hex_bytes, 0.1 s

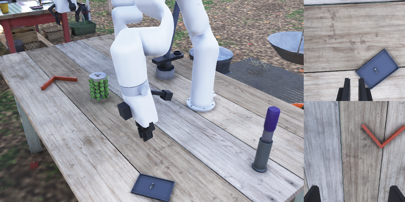R -420 354 1397, 0 100 0, -81 0 -58, 89. L -22 489 657, 16 98 7, 54 -2 -84, 12. Camera 644, 0 51 86, 100 0 0

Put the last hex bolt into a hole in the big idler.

8018008008008008000037C68B985482A7F671CDEC
